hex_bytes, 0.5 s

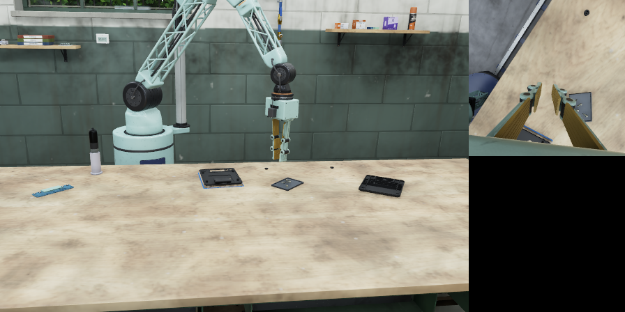R 199 503 1671, 0 100 0, 57 0 -82, 30. Base. Camera 580, 0 29 96, 100 -2 0

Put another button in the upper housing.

CF09F27BC8087EE720AE3800800800
